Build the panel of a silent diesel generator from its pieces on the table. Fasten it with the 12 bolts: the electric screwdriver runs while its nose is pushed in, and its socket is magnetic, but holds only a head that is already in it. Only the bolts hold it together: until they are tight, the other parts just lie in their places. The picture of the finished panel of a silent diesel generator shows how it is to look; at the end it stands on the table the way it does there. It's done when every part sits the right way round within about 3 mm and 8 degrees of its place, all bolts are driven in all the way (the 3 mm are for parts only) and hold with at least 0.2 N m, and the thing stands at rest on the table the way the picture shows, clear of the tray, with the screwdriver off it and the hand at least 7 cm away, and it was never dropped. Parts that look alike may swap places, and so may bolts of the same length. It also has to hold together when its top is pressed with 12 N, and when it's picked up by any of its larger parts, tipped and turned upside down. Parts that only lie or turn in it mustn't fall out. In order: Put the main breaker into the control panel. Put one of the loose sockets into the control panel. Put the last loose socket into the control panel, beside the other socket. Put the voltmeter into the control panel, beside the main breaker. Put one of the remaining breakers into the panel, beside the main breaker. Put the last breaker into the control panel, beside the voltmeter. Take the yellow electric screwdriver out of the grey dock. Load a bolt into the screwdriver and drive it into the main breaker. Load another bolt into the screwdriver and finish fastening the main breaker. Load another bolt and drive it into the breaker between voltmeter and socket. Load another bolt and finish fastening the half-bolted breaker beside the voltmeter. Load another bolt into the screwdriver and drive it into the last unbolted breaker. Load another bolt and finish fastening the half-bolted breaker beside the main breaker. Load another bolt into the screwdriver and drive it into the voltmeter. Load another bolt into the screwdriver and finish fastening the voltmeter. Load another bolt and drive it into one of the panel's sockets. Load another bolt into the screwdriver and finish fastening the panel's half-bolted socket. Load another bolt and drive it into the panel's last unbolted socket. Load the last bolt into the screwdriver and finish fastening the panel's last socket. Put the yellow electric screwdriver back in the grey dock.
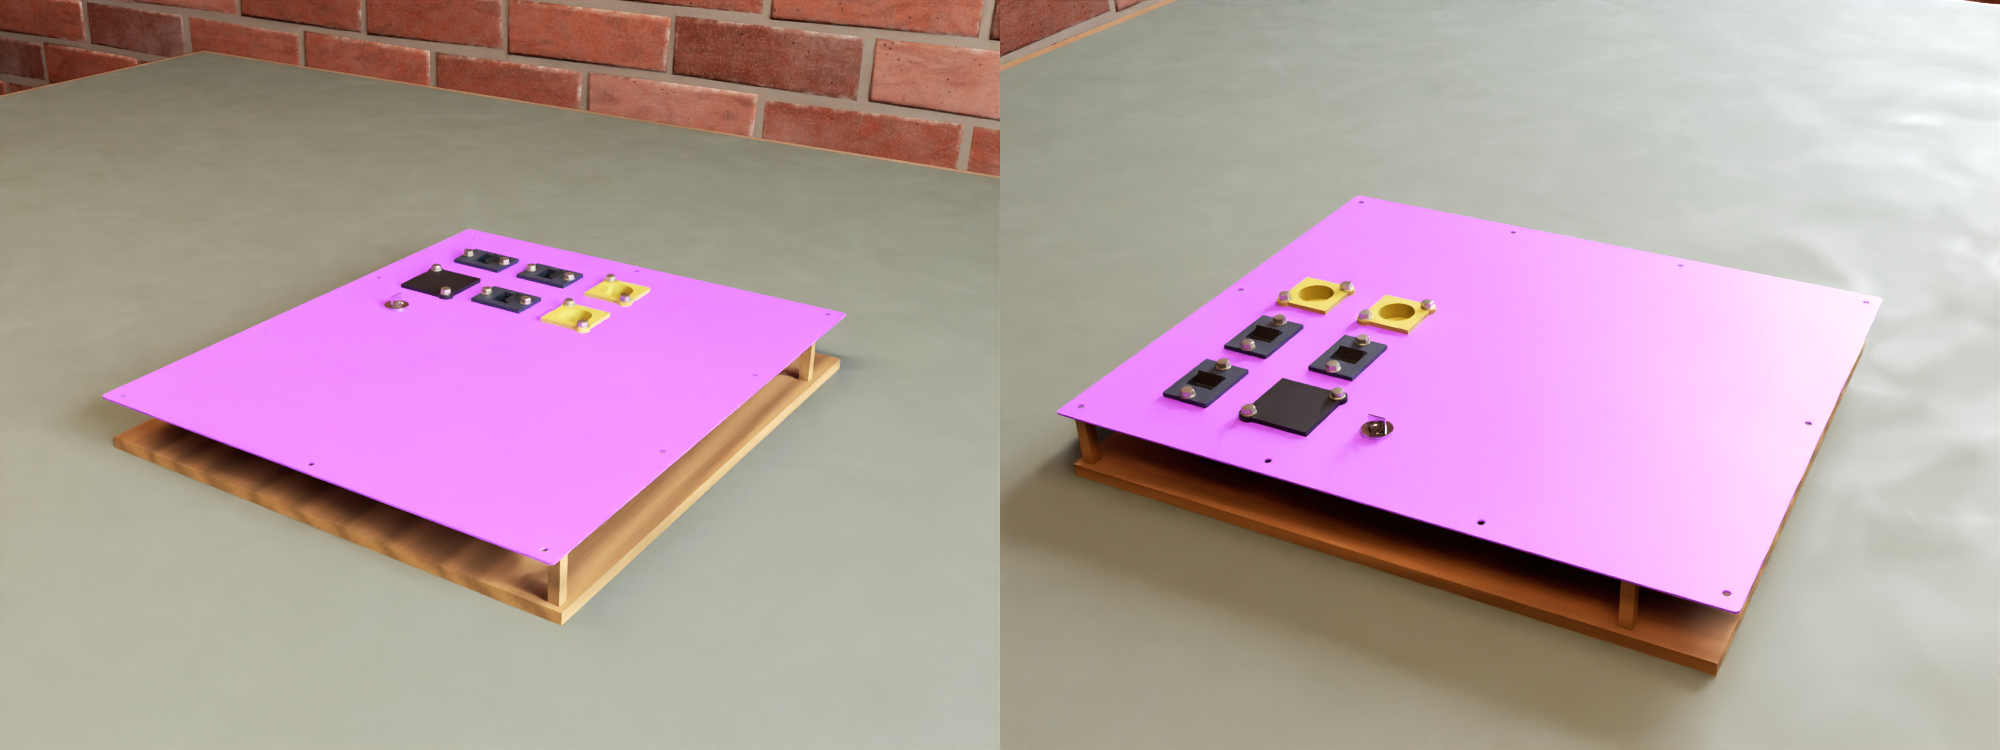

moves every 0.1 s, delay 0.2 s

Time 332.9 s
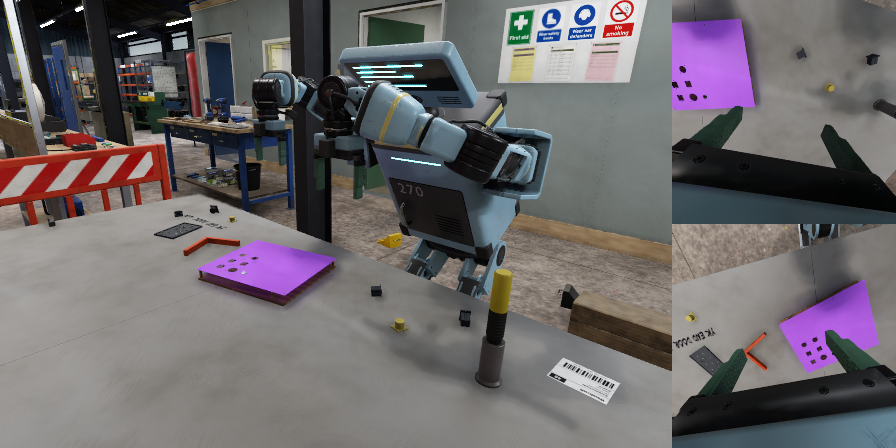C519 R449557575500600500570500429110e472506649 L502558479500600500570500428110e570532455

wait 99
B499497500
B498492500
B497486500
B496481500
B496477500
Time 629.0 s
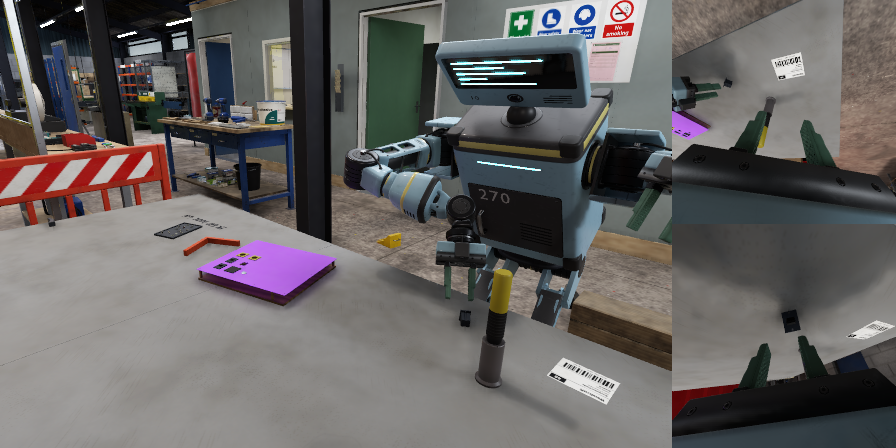C519 R573617460487577437598500480039e519556539 L632559414459591491523500403049e725542426

R501518501
R500513500
R500508500
R500505500
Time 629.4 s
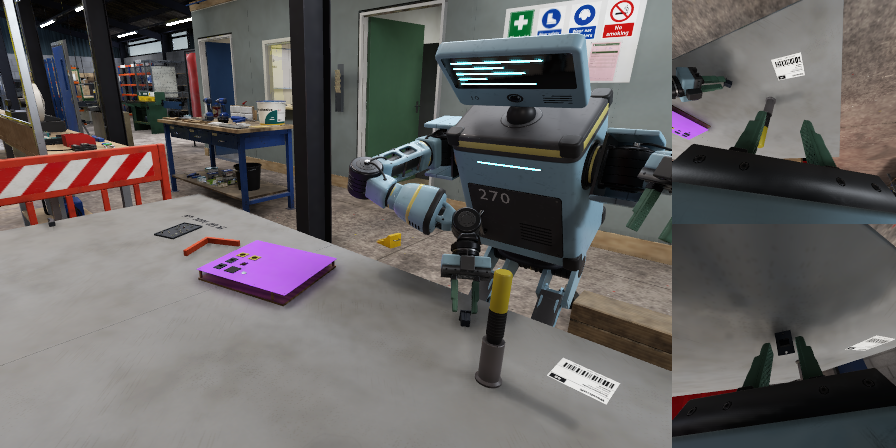C519 R575625460487577437598500480032e522562537 L632559414459591491523500403049e725542426

hold
hold
R500500500500500500467
hold
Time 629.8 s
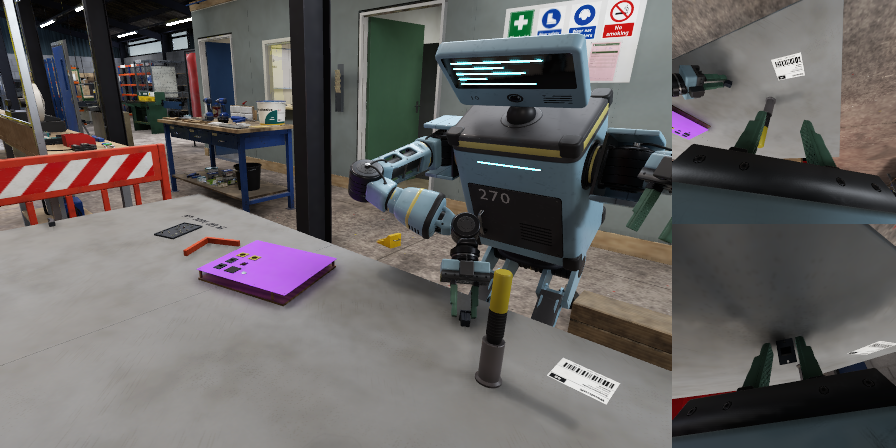C519 R575627460487577437598500480032e522564538 L632559414459591491523500403049e725542426

hold
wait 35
R500499500
R500495500
R500489500
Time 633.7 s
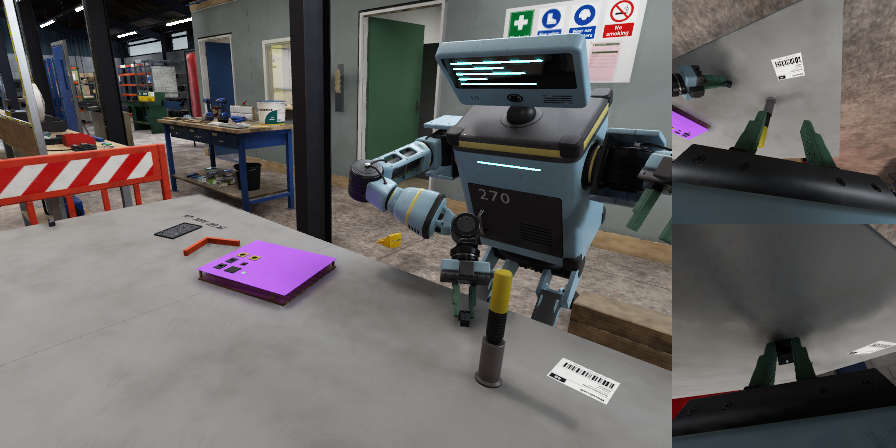C519 R575627460487577437598500480022e522564538 L632559414459591491523500403049e725542426

R500481500
R499475500
R497470501500501499500
R493469503500503498500
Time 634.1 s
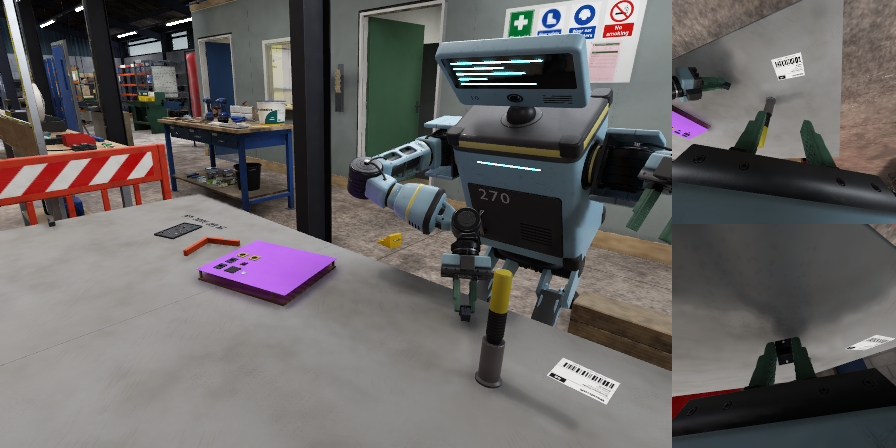C519 R575624460487577437598500480022e521561538 L632559414459591491523500403049e725542426

R486474507501508495500
R477482511502513493500
R466491516503519490500e486494525
R459497519503523487500
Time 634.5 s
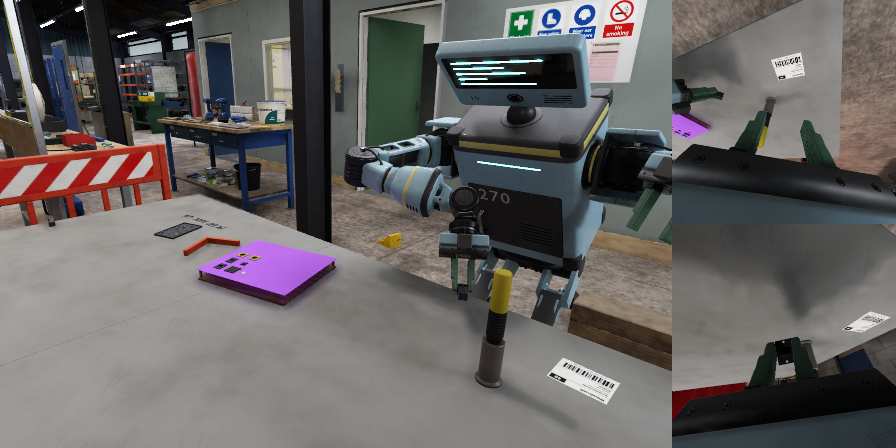C519 R572610462486578438596496474022e518553541 L632559414459591491523500403049e725542426

R456500522503525486500
R456502523503526486500
R456501523501527486500
R454500524500527486500
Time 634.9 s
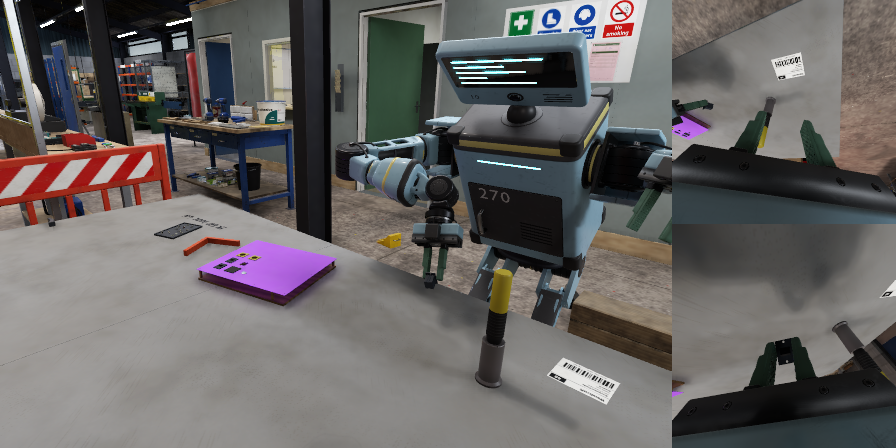C519 R557607469483582446584483448022e512553554 L632559414459591491523500403049e725541426

R454500524500527486500
R454500522500528486500e494499536
R454501521499528486500
R455500520498528486500
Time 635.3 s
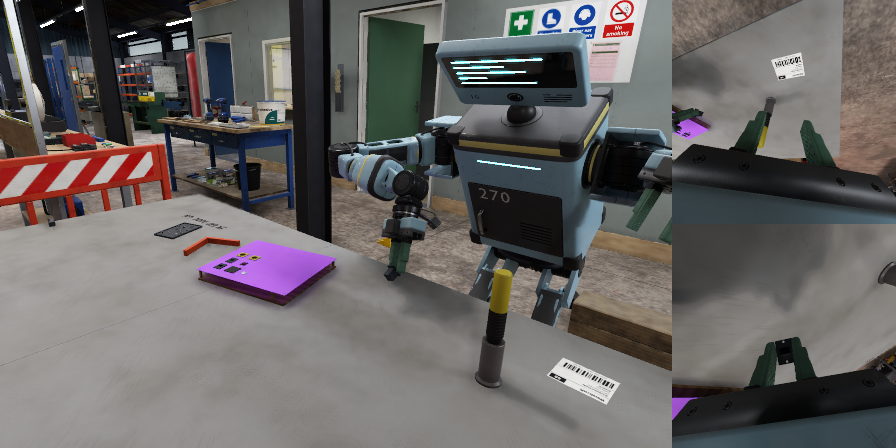C519 R535608481481588456545468417022e507555572 L632559414459591491523500403049e725541426

R455500520497528486500
R454499520496528487500
R455500520496528487500
R455500520495529487500e502498524
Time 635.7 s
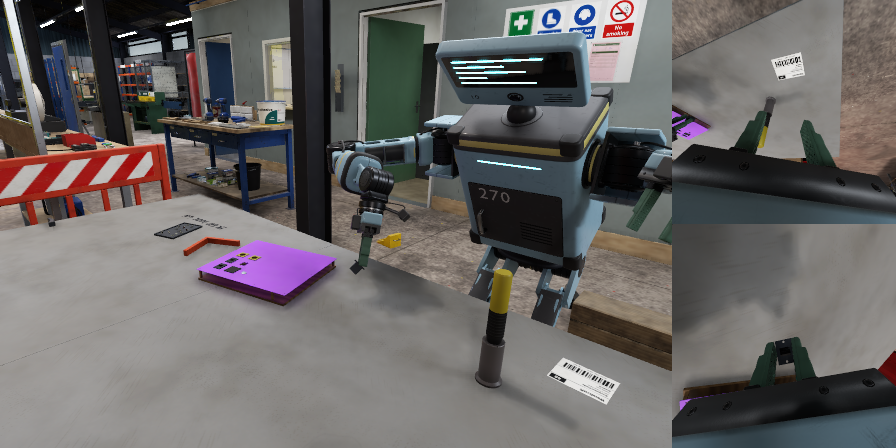C519 R514608490483591461498460408022e506555586 L632559414459591491523500403049e725541426

R457500520495528487500
R456499520494528487500
R455499521493529488500
R454498521493529488500
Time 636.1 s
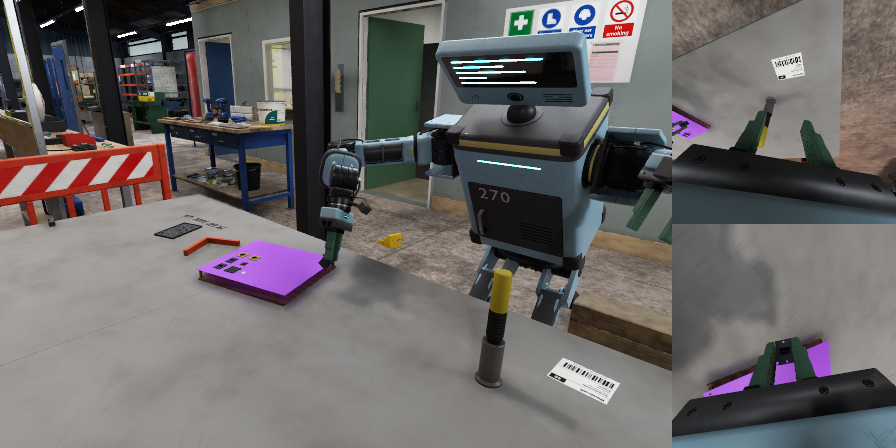C519 R497608498484591462457459420022e507555597 L632559414459591491523500403049e725541426

R455498520492529488500
R455499519492529488500
R454499519491529489500
R454499518490529489500e501499504
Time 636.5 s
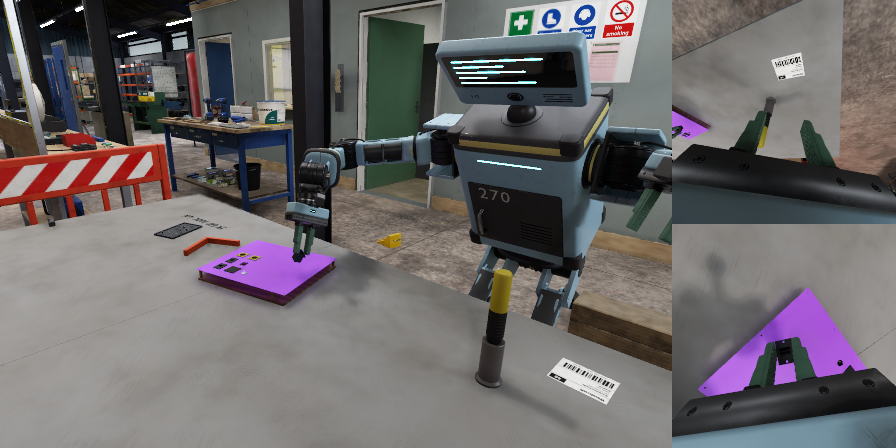C519 R475607508485590458416466457022e508556604 L632559414459591491523500403049e725541426

R454499518490529490500
R454498518490529490500
R455501519489528491500
R459503518489526492500
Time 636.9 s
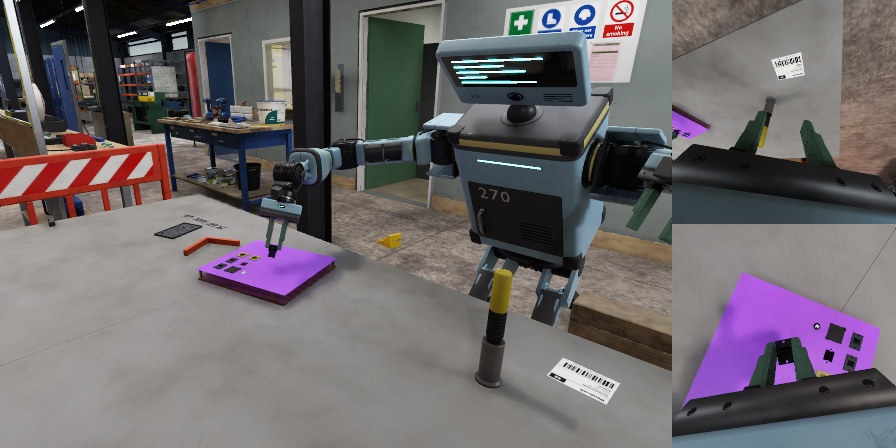C519 R457607515482587454403478497022e509556605 L632559414459591491523500403049e725541426

R467506515491522493500
R475507511494516495500
R485510507497509498500
R493510503498504500500
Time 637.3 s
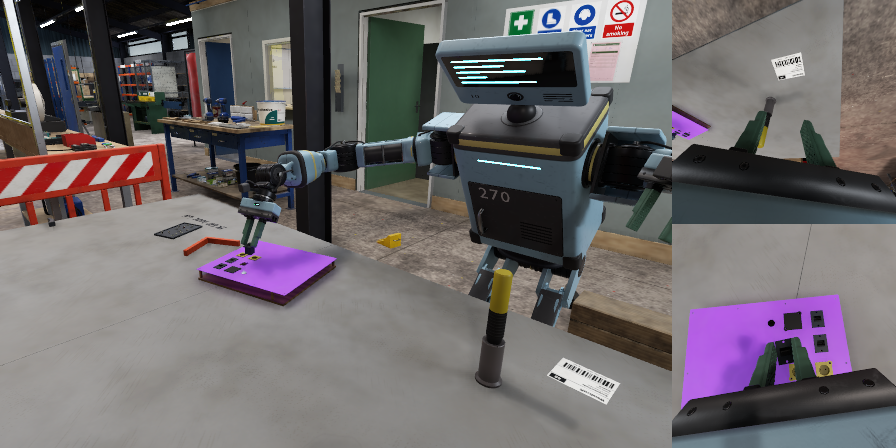C519 R438608523474582449408495539022e509558603 L632559414459591491523500403049e725541426

R497508501499502500500
R499505500
R501503500
hold
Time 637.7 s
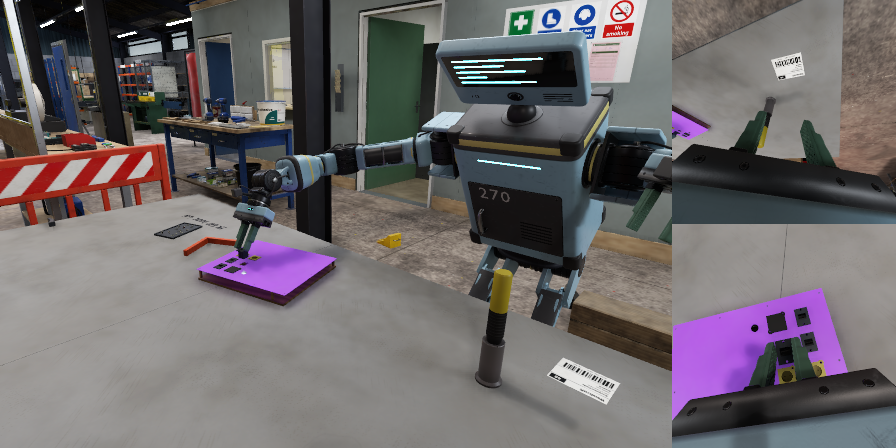C519 R432612526470580449414500551022e509560602 L632559414459591491523500403049e725541426

hold
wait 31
R500500499
R500500497
R500501495500499499500
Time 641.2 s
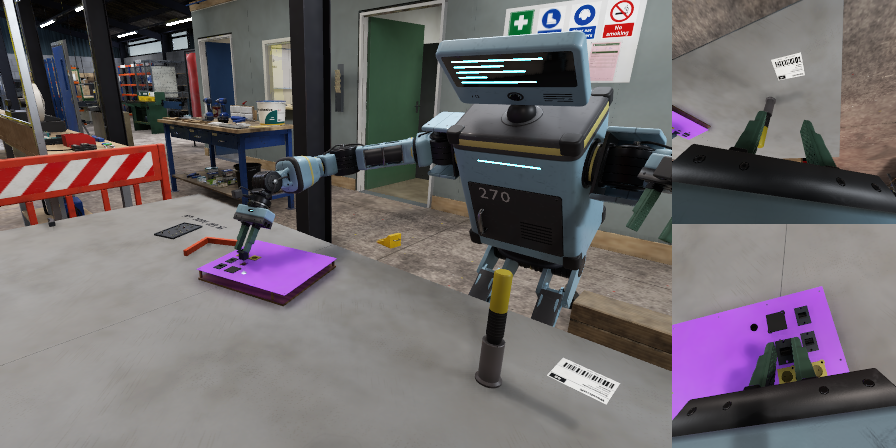C519 R433613526470580449414500551022e509561602 L632559414459591491523500403049e725541426

R501502493
R501502493500499500500
R501502495
R501501497
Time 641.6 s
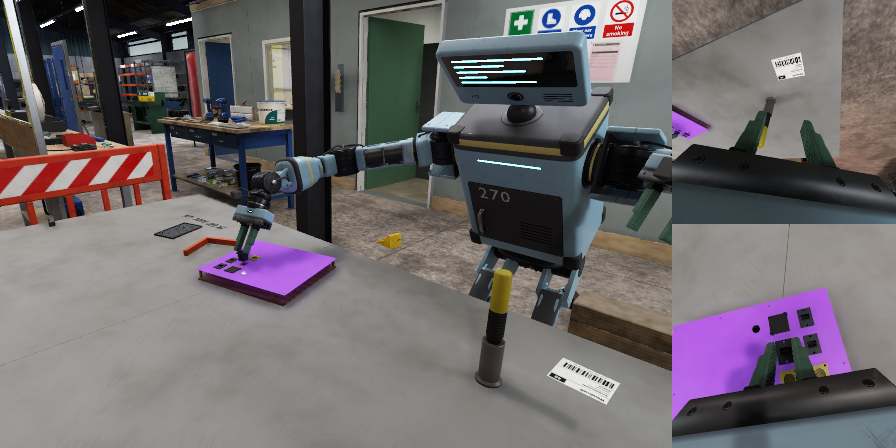C519 R433613524471581449413501550022e508561600 L632559414459591491523500403049e725541426

hold
hold
hold
hold
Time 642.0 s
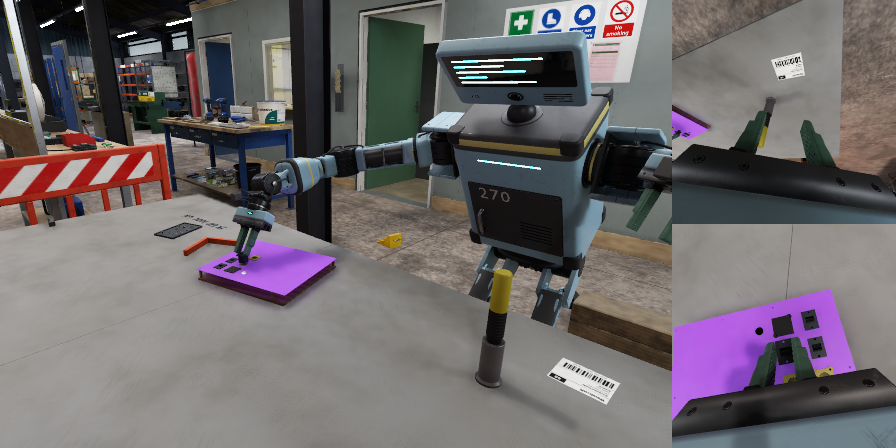C519 R433614522471581448413501550022e508561599 L632559414459591491523500403049e725541426

hold
R500501500
R500502501
R500504501
R500505501
R500505500
R500505499
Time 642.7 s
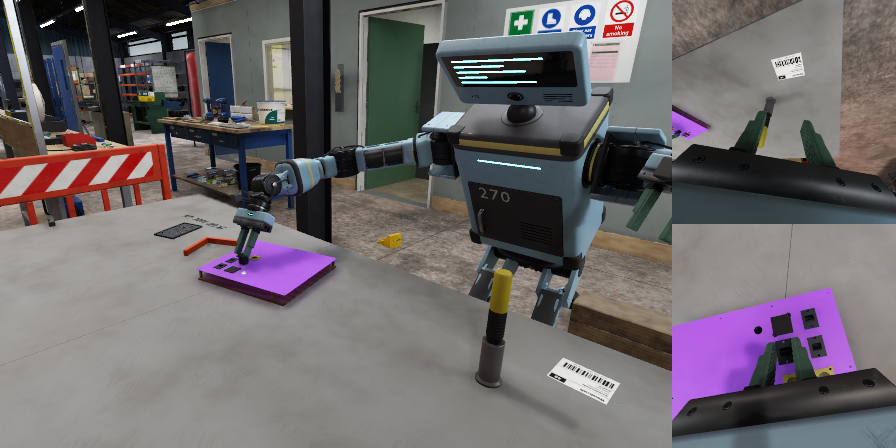C519 R433615523471581449413501550022e508562599 L632559414459591491523500403049e725541426

R500500500
hold
hold
hold
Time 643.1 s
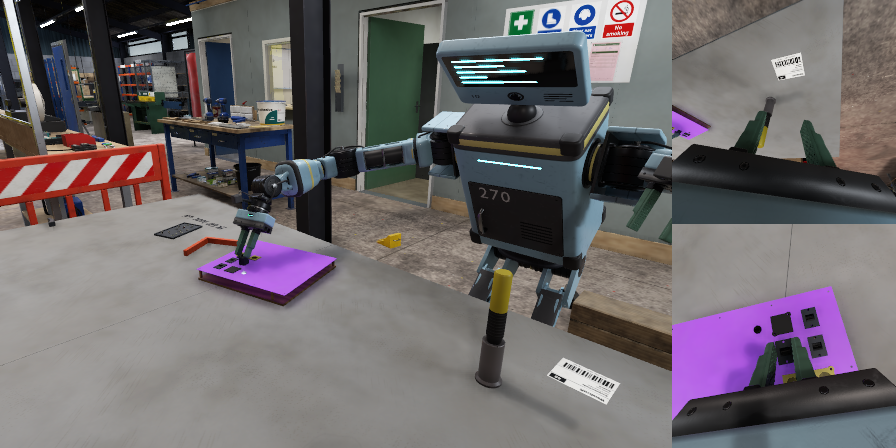C519 R433616523471581448413500550022e508562599 L632559414459591491523500403049e725541426

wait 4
R501501499
hold
hold
R500501500
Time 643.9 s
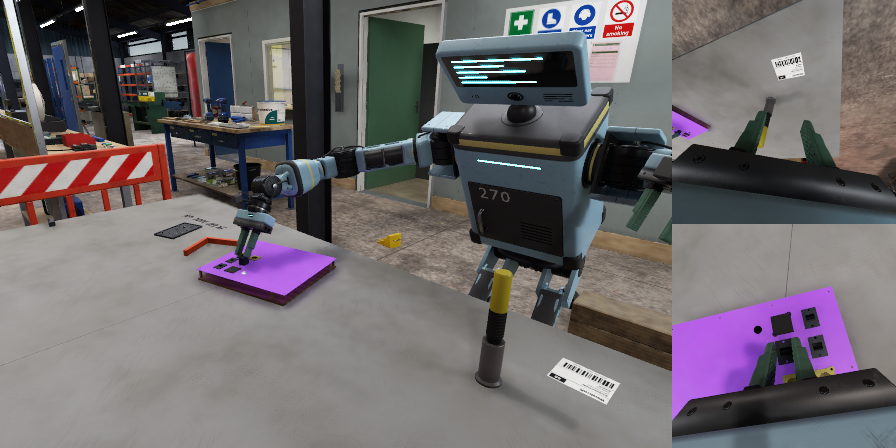C519 R433616522471581448413501550022e508562599 L632559414459591491523500403049e725541426

R500502500
hold
R500501500
R500501500
R500502500
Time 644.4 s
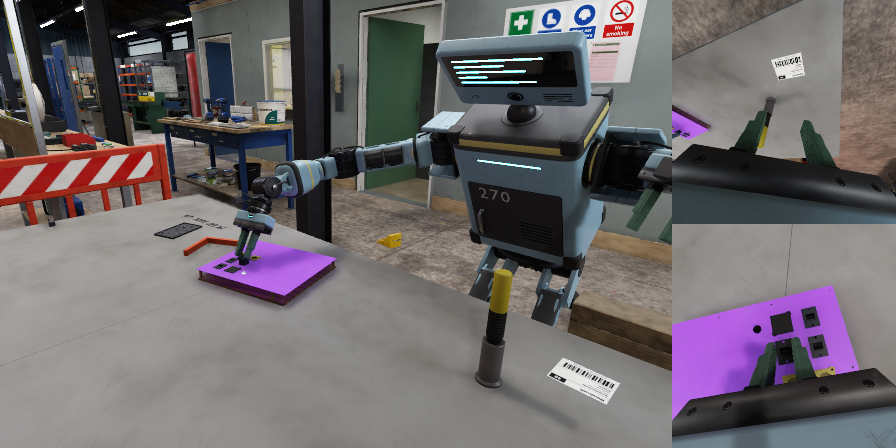C519 R433616522471581448413501550022e508562599 L632559414459591491523500403049e725541426

hold
R500501500
R500501500
R500502500
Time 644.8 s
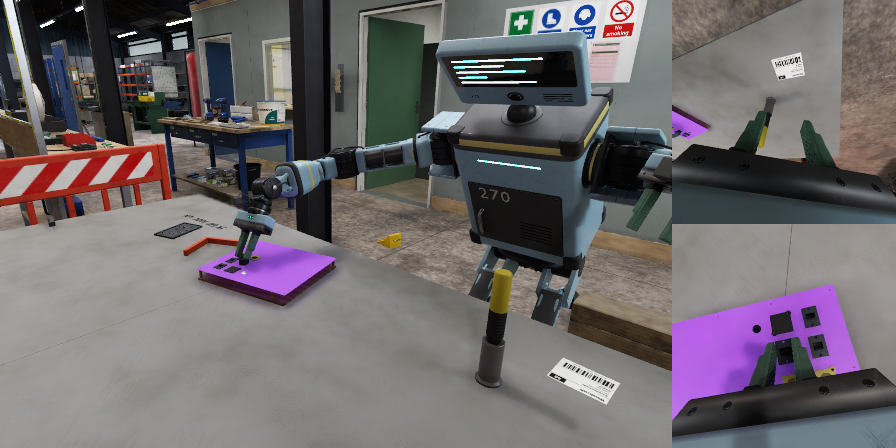C519 R433617522471581448413501550022e508563599 L632559414459591491523500403049e725541426

hold
R500501500
R500502500
hold
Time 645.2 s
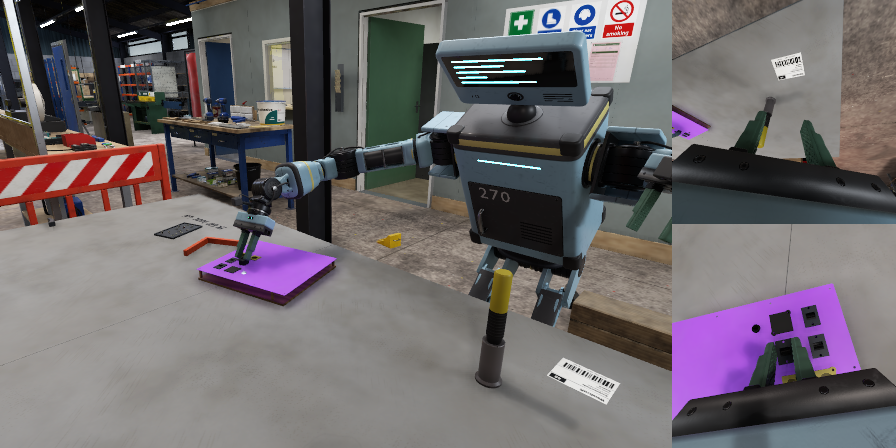C519 R433618522471581448413501550022e508563599 L632559414459591491523500403049e725541426

R500501500
R500501500
hold
R500501499
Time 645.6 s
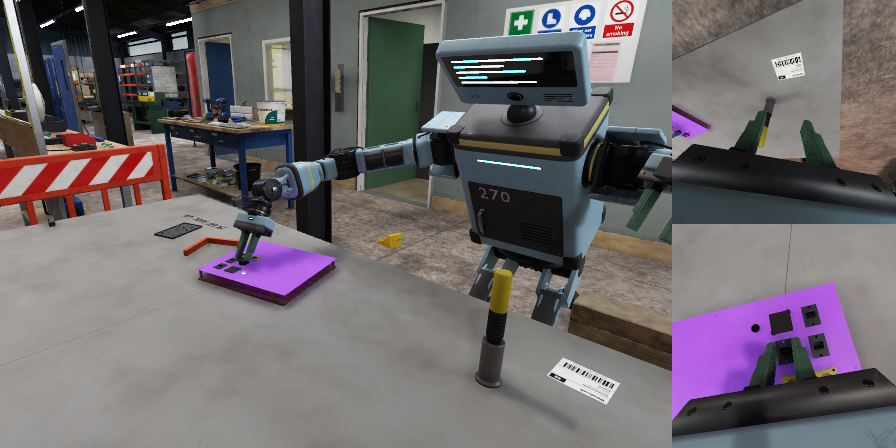C519 R433618522471581448413501550022e509563599 L632559414459591491523500403049e725541426

R500502499
hold
R501501500
R500501500
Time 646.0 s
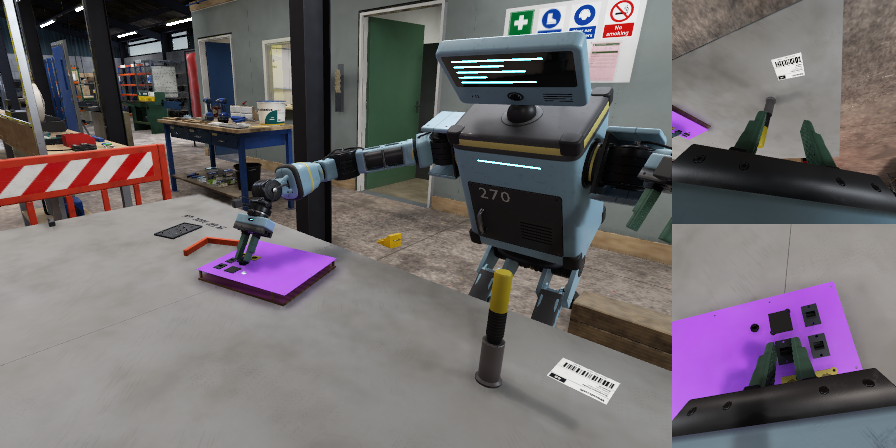C519 R433619522471581449413500550022e509563598 L632559414459591491523500403049e725541426

R500502500
hold
R500501499
hold
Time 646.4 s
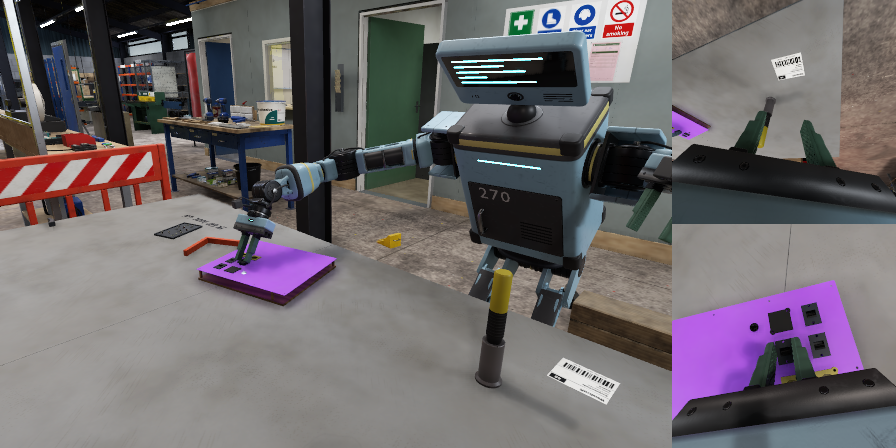C519 R433619522471581449413501550022e509564598 L632559414459591491523500403049e725541426

R500502500
hold
R500502500
hold
R500501499
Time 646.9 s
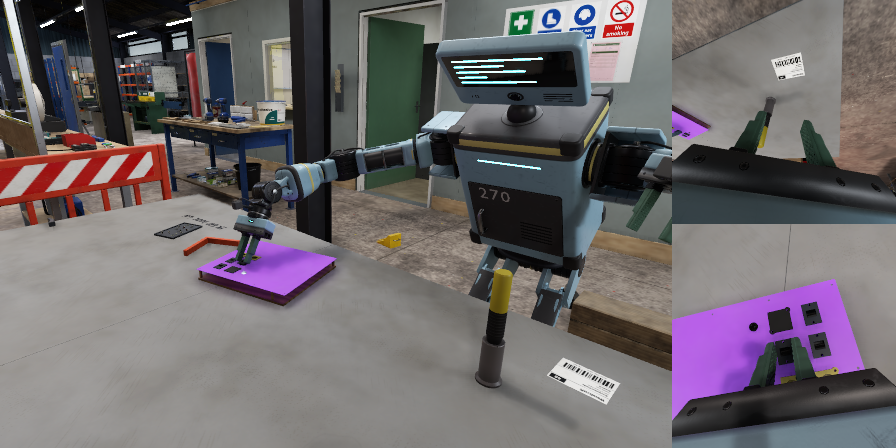C519 R433620522471581449413500550022e509564598 L632559414459591491523500403049e725541426

R500501499
R500502500
hold
hold
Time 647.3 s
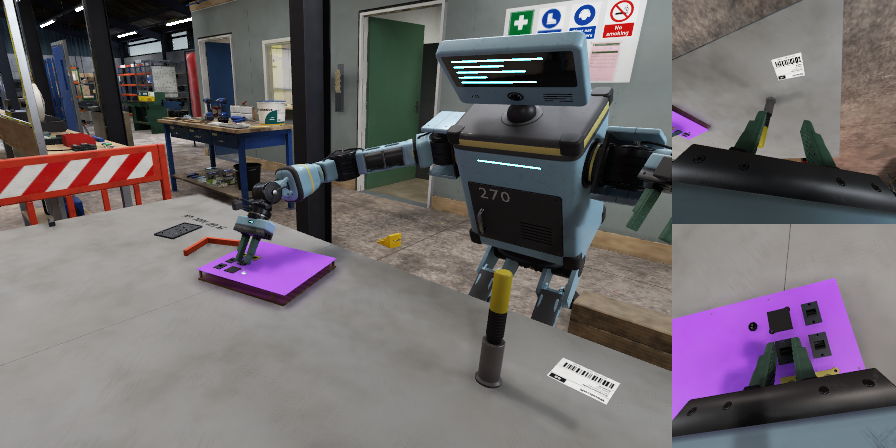C519 R433621522471581449413500550022e509564598 L632559414459591491523500403049e725541426

R500502500
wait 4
R501502499
R500502499
R499502500
hold
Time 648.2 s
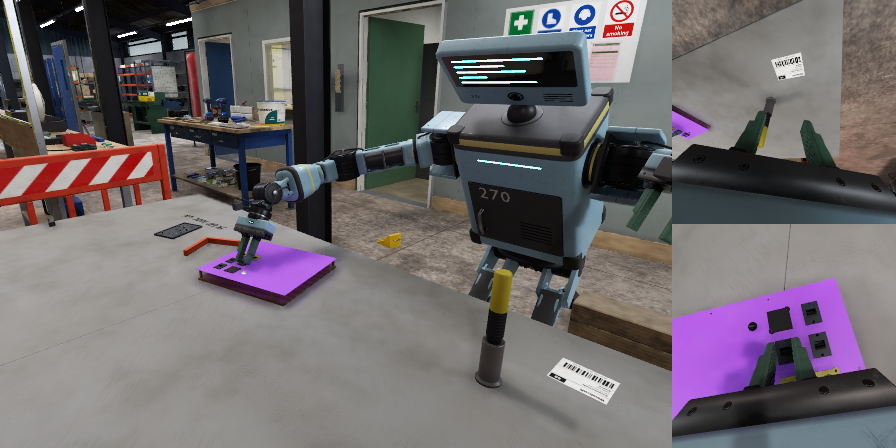C519 R433621522471581448413500550022e509564598 L632559414459591491523500403049e725541426

R500501501
hold
R501502501
hold
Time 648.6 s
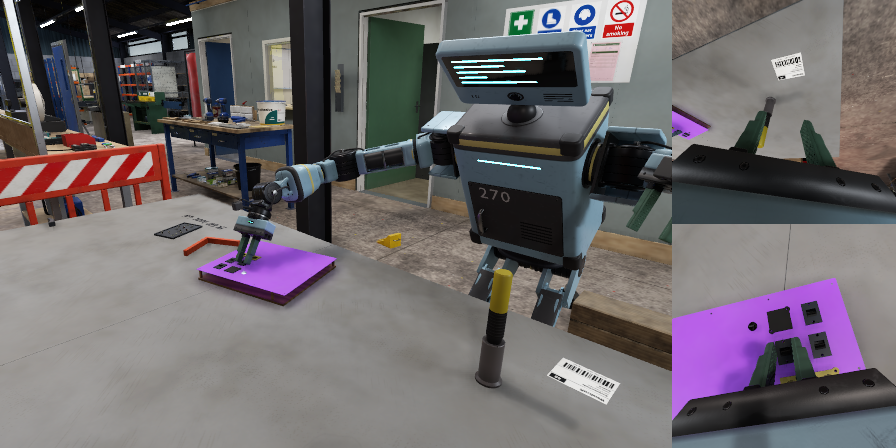C519 R433621523471581448413500549022e509564598 L632559414459591491523500403049e725541426

R501502500
R502502499
hold
R501502499
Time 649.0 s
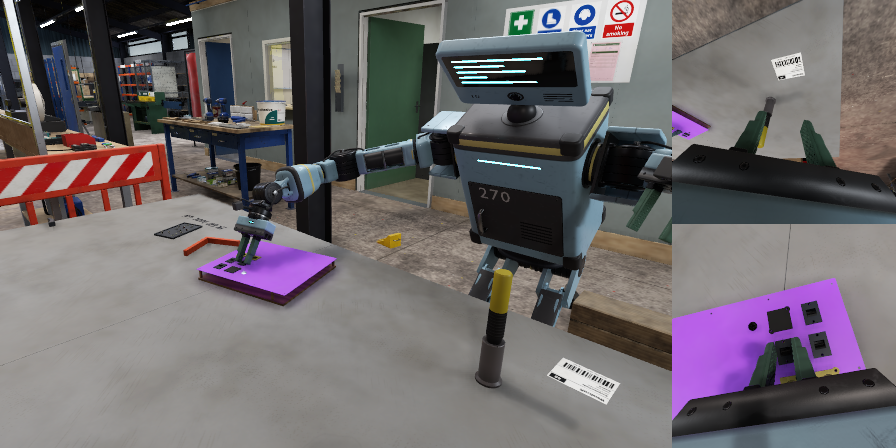C519 R433621523471580448413500550022e509564598 L632559414459591491523500403049e725541426

R501501498
R501502497
R500501497
R499501498
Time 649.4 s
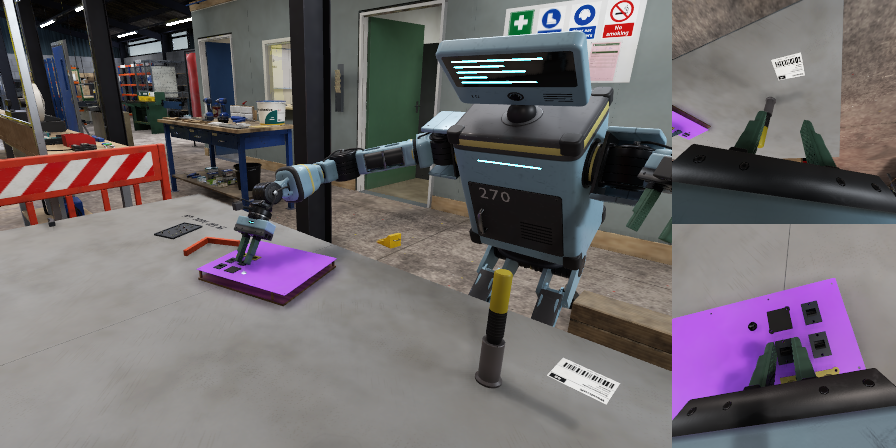C519 R433621522471581449413500550022e509564598 L632559414459591491523500403049e725541426

R499502497
R499501497
R498501498
R499501499
R499501500
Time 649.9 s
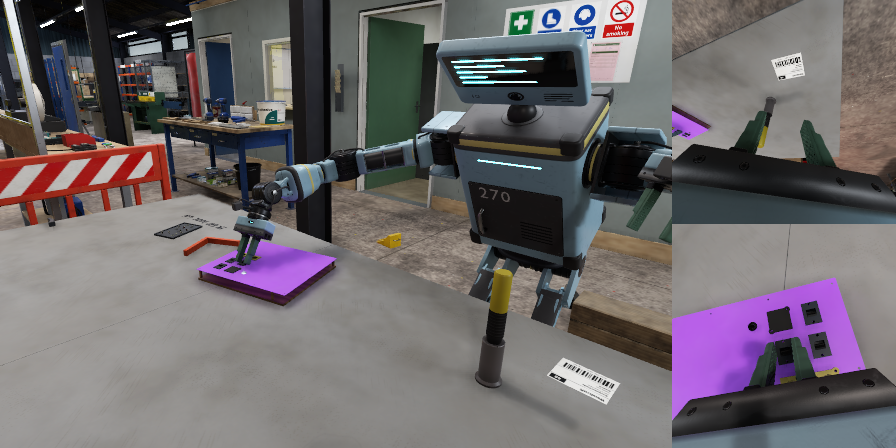C519 R433621522471581449413500550022e509564597 L633559414459591491523500403049e725541426

R500501500
hold
R500501501
R501501501
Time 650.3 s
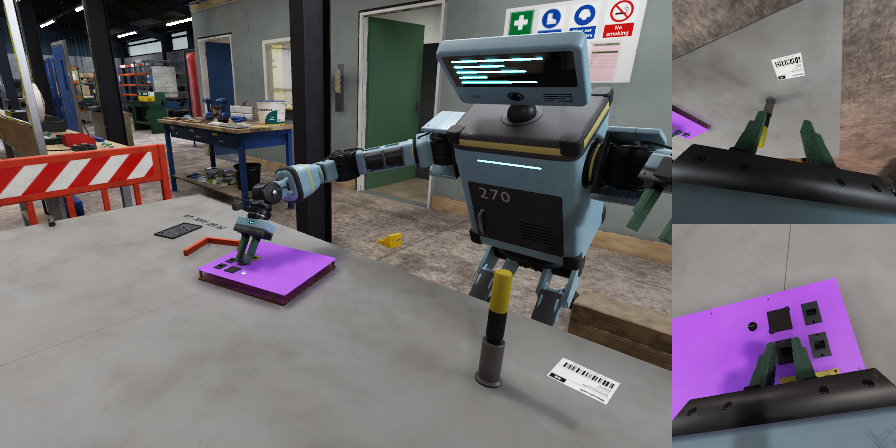C519 R433621522471581448413500550022e509564598 L632559414459591491523500403049e725541426

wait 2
R500502501
R500502502
R501502503
hold
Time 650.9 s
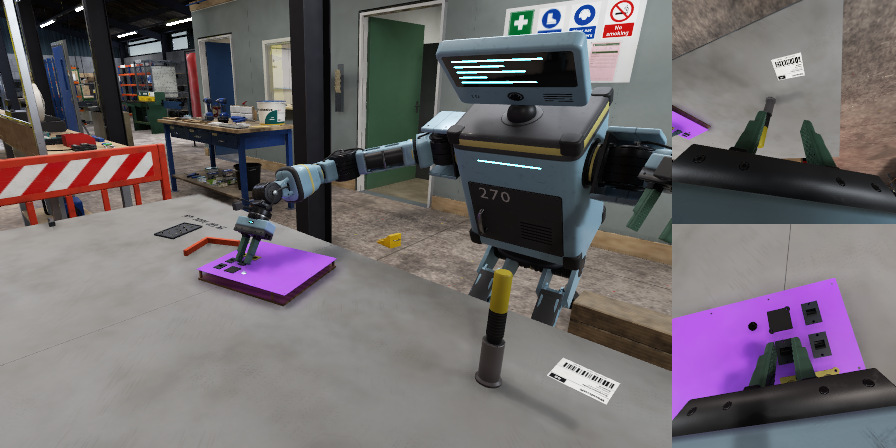C519 R433621523471580448413500549022e509564598 L632559414459591491523500403049e725541426

R501502504
R501502503
R500502502501500500500
R500501501
R499500501
R499499500
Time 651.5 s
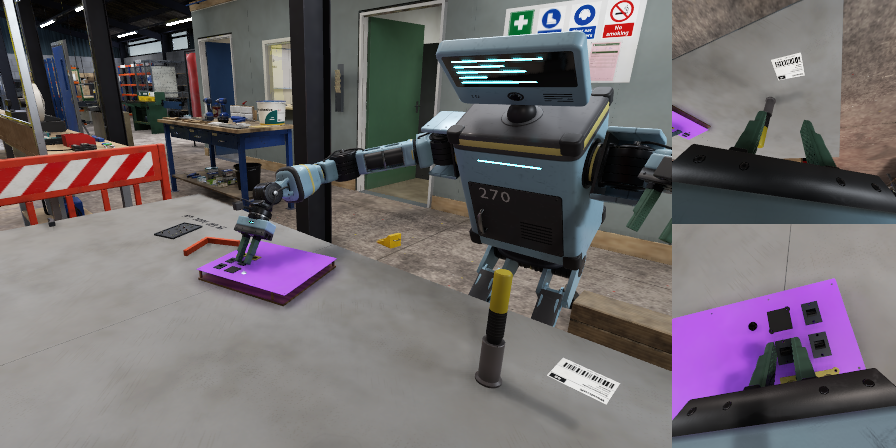C519 R433621523470580448413500549022e509565599 L632559414459591491523500403049e725541426

R499498500
hold
R499499500
R499500500
